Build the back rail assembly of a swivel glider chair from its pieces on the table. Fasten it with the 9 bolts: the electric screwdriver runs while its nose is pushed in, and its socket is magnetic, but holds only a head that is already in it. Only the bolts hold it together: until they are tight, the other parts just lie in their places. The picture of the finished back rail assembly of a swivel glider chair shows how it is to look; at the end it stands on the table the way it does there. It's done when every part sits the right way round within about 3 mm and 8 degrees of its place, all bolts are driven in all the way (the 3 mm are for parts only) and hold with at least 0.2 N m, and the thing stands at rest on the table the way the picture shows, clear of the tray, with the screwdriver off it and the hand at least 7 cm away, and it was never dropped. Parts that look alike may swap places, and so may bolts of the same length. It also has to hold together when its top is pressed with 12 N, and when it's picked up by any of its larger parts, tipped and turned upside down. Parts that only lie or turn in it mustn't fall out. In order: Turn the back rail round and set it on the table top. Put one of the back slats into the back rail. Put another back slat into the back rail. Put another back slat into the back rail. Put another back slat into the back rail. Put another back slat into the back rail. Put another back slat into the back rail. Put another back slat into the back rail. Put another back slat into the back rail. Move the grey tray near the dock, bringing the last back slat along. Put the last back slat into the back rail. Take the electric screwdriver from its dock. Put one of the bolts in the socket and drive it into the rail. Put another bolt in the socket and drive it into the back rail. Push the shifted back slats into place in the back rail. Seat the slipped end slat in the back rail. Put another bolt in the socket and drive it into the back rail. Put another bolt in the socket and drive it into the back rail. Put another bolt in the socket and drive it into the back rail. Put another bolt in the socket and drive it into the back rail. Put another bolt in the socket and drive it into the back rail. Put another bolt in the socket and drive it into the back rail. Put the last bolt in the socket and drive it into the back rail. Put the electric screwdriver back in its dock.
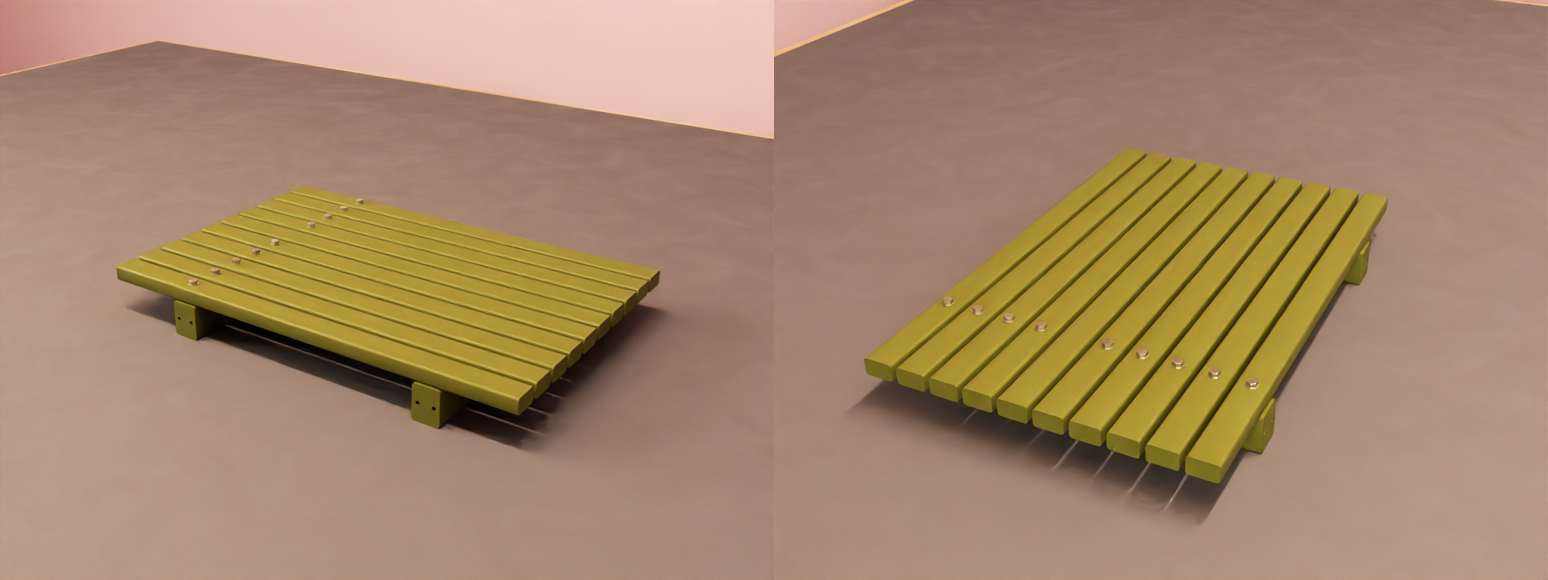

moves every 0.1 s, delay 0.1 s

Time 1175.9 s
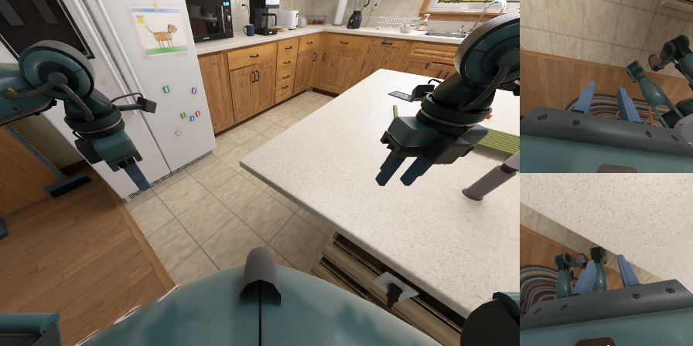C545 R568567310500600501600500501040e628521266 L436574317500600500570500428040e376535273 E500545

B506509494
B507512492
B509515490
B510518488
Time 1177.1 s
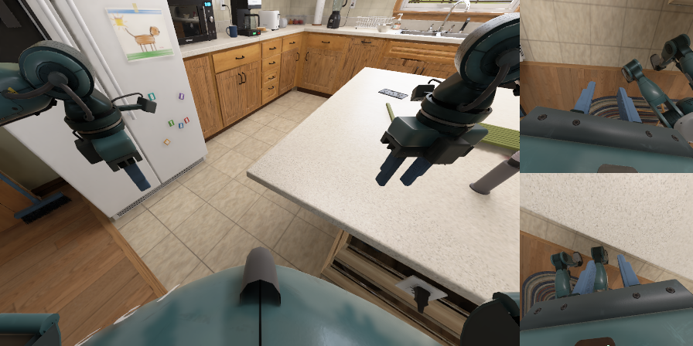C545 R568567310500600501600500501040e627522266 L436574317500600500570500428040e375535276 E500545

B521536475
B521537475
B522539475
B522539474
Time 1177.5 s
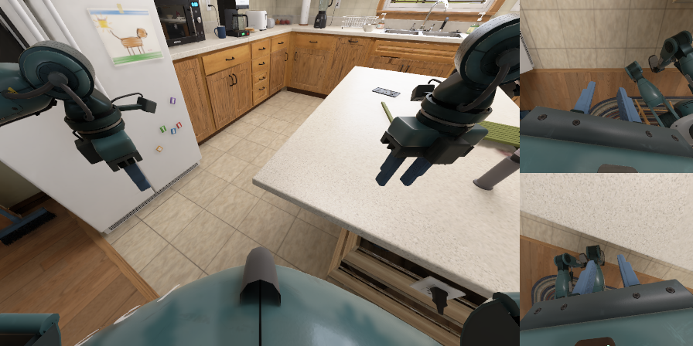C545 R568567310500600501600500501040e628522266 L436574317500600500570500428040e376535273 E500545

B523539474
B523539474
B523539474
B522539474
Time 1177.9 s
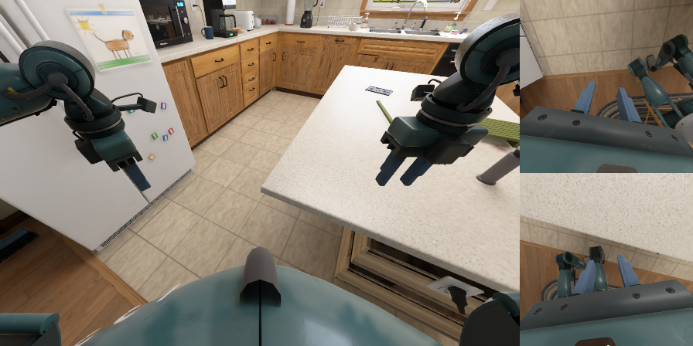C545 R568567310500600501600500501040e628522266 L436574317500600500570500428040e376535273 E500545

B522539474
B521538475
B521536476
B520534477
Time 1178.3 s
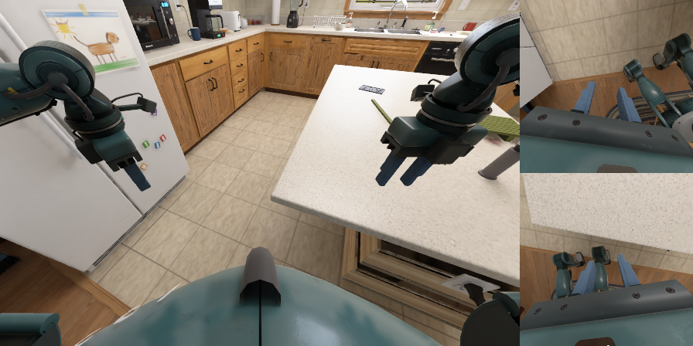C545 R568567310500600501600500501040e627522265 L436574317500600500570500428040e375535276 E500545

B519533478
B518532479
B517530480
B516528481
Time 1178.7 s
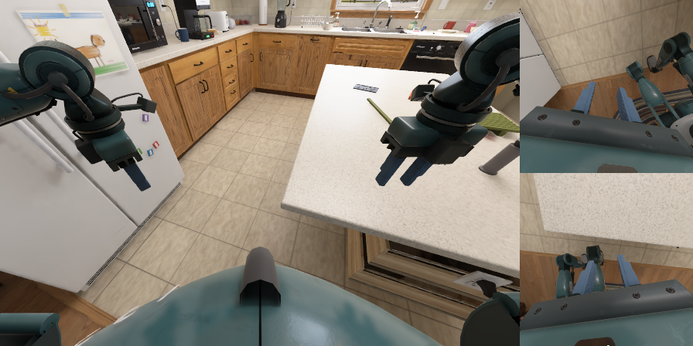C545 R568567310500600501600500501040e627522266 L436574317500600500570500428040e375535275 E500545

B514526483
B513523485
B512520486
B510518488
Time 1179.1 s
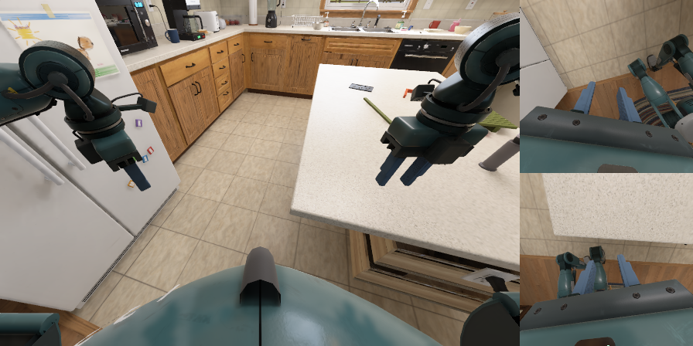C545 R568567310500600501600500501040e629522266 L436574317500600500570500428040e377535273 E500545

B508515490
B506512492
B505509494
B503506496
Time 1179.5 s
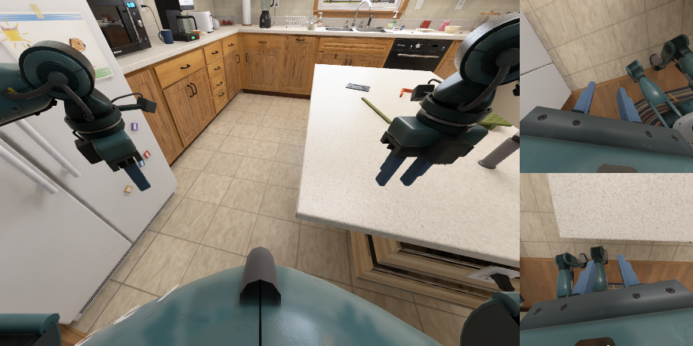C545 R568567310500600501600500501040e629522266 L436574317500600500570500428040e377535273 E500545

hold
B501501499
B501502496
B501505492
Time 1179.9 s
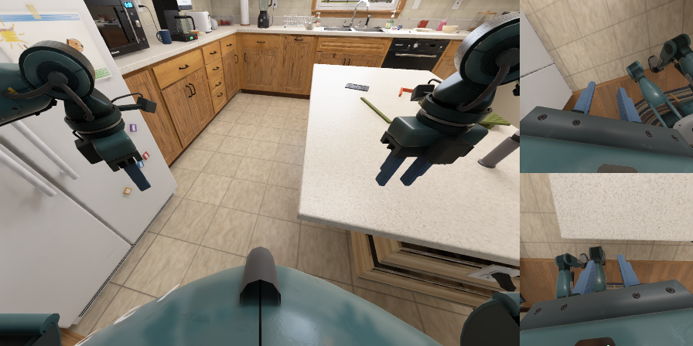C545 R568567310500600501600500501040e628522266 L436574317500600500570500428040e376535274 E500545

B502508488
B503511484
B504513480
B504515477
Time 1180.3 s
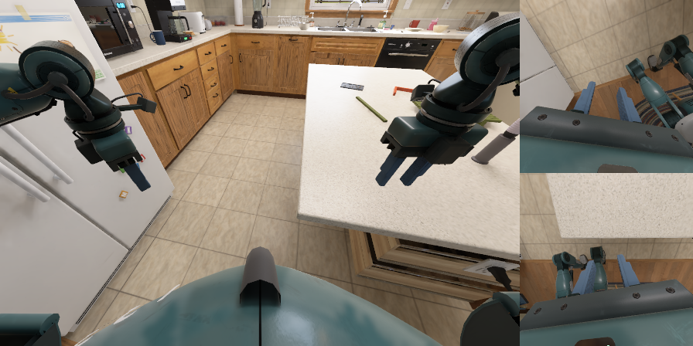C545 R568567310500600501600500501040e628522265 L436574317500600500570500428040e376535275 E500545

B505517473
B505520470
B506522467
B506524463
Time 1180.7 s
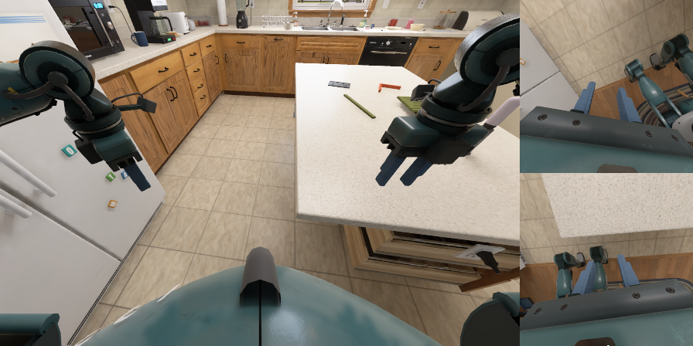C545 R568567310500600501600500501040e628522266 L436574317500600500570500428040e376535273 E500545

B507525460
B508527457
B509529455
B509531452
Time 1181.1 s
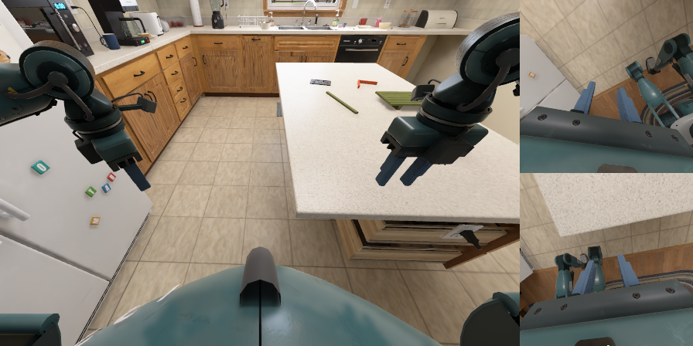C545 R568567310500600501600500501040e628522266 L436574317500600500570500428040e376535274 E500545

B510532450
B510533448
B511535446
B511536443
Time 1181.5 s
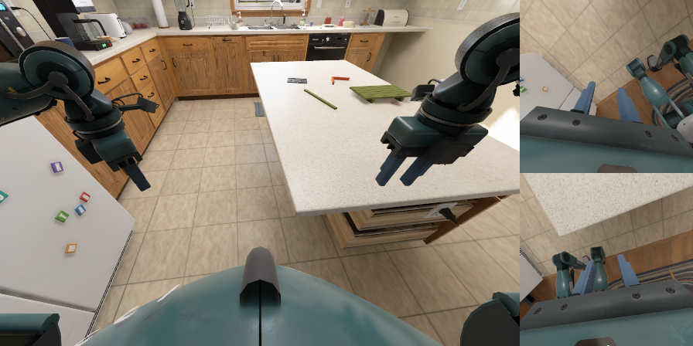C545 R568567310500600501600500501040e627522263 L436574317500600500570500428040e375535277 E500545

B511537441
B511538441
B512539439
B513540438
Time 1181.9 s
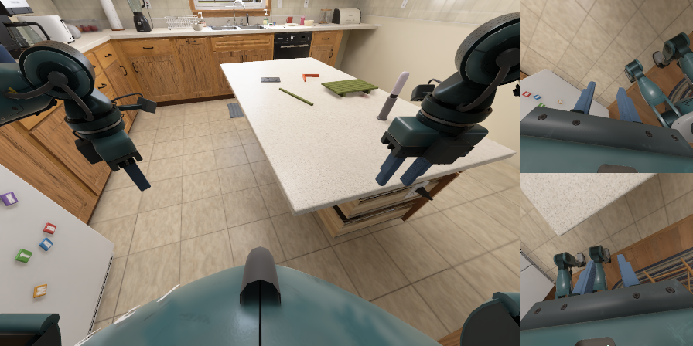C545 R568567310500600501600500501040e628522266 L436574317500600500570500428040e376535274 E500545

B513540437
B512540437
B512540437
B512540437
